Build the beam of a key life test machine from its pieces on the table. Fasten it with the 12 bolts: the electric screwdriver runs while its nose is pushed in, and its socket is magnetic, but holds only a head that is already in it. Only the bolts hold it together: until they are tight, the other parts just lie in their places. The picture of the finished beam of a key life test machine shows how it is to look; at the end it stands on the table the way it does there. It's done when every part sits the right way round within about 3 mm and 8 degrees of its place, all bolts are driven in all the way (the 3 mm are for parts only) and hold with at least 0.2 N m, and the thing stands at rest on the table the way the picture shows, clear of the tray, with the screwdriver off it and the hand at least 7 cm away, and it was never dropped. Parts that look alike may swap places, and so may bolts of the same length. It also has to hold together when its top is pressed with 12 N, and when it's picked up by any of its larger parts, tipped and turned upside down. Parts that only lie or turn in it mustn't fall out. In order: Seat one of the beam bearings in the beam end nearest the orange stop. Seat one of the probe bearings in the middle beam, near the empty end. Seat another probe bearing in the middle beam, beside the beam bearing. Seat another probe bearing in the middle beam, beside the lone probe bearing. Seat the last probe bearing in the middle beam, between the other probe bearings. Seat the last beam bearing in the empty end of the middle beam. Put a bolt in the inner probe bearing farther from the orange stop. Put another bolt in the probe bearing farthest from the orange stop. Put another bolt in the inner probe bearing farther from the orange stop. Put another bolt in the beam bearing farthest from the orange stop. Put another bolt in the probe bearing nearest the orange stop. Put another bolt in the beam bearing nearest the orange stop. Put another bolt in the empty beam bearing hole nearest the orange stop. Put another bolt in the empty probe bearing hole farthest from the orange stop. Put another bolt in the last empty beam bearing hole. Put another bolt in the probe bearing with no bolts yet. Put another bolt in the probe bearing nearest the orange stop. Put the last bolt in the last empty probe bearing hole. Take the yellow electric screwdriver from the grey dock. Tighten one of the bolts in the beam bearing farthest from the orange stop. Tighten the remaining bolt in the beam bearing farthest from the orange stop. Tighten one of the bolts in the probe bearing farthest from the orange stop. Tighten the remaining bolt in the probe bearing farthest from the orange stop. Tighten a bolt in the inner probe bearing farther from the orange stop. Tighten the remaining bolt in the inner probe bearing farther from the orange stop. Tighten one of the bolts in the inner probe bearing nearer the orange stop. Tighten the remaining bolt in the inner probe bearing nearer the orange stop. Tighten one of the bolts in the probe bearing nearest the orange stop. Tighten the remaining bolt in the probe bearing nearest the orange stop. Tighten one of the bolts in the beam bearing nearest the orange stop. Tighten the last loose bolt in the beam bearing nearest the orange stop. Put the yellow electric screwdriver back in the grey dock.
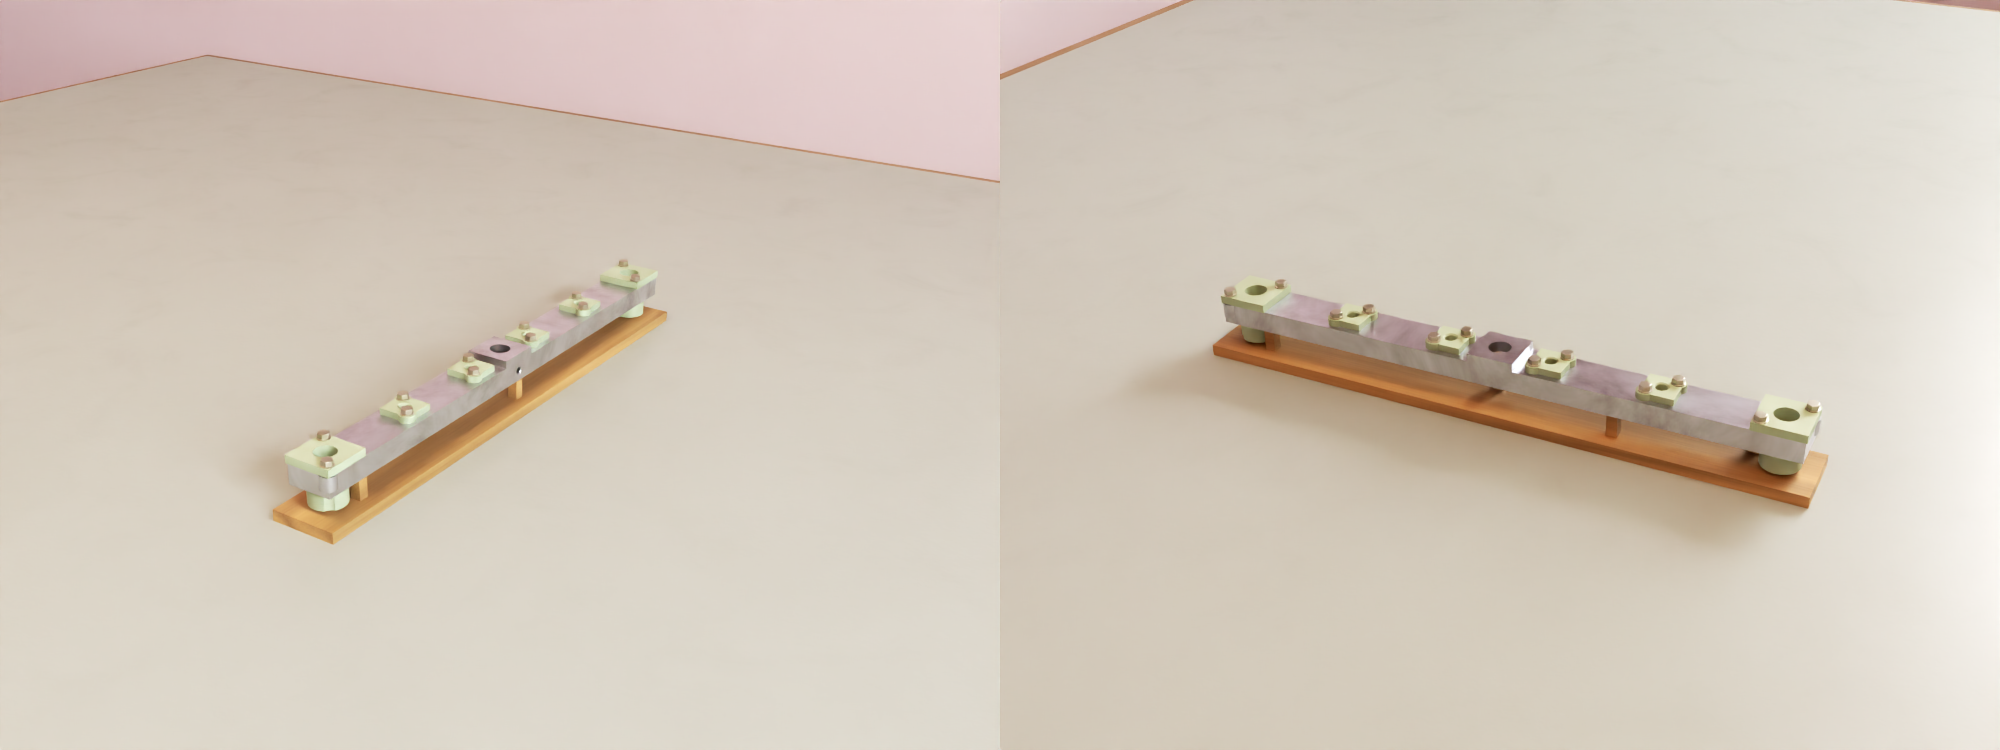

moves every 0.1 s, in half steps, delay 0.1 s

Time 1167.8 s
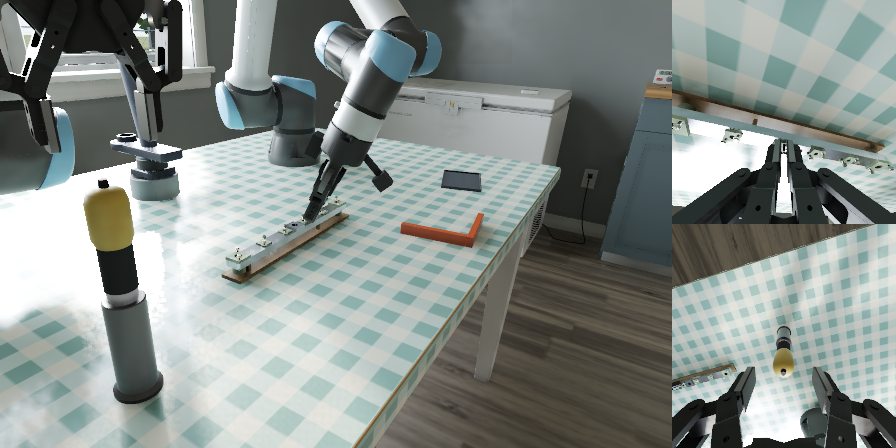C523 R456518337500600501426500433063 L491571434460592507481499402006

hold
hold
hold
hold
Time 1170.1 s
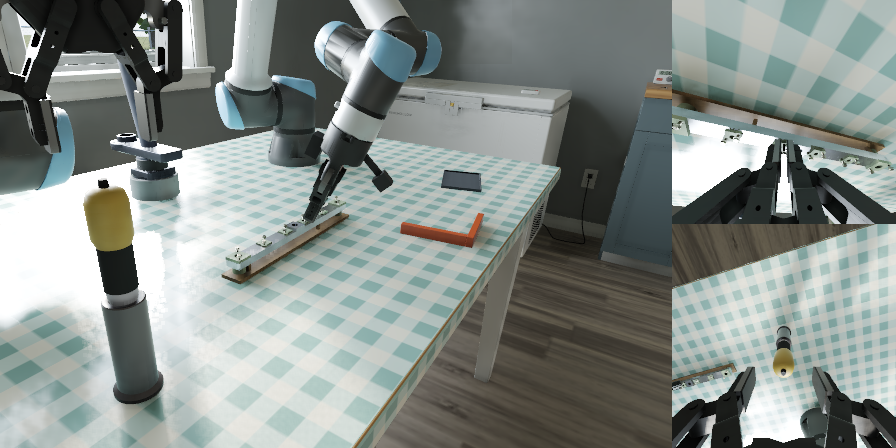C523 R456518337500600501426500433063 L491571434460592507481499402006

hold
hold
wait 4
L497500499
L496498498
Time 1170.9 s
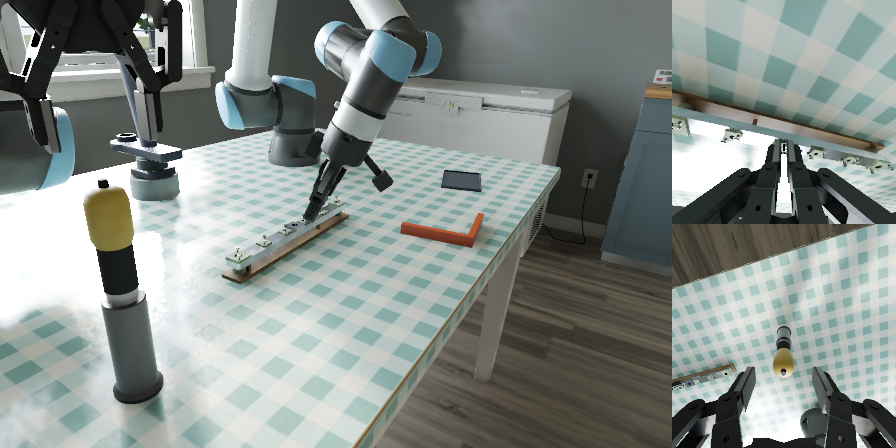C523 R456518337500600501426500433063 L491571434460592507481499402006

L496498498
L497502499
L500506500
L500506500
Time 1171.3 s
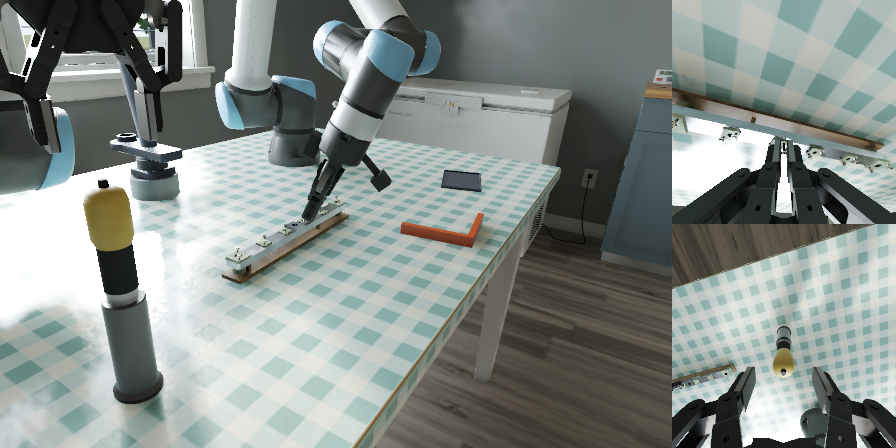C523 R456518337500600501426500433063 L490571434460592507481499402006

L500500500
hold
L500496500
hold
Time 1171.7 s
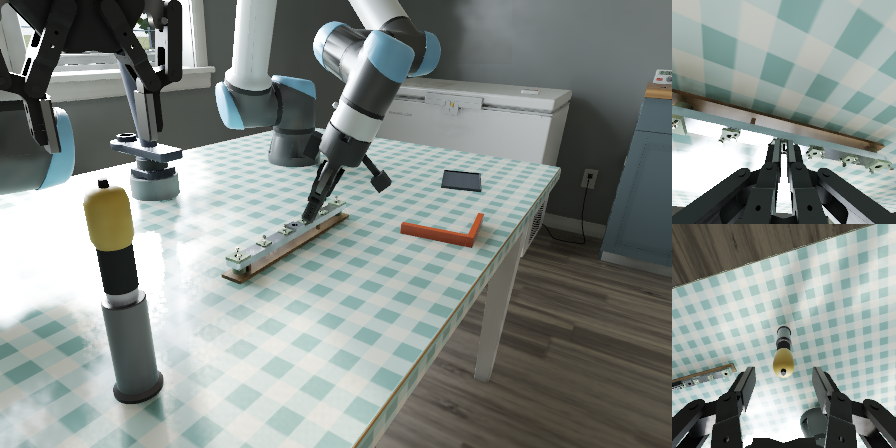C523 R456518337500600501426500433063 L490571434460592507481499402006

hold
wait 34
L502502499
hold
L503502501
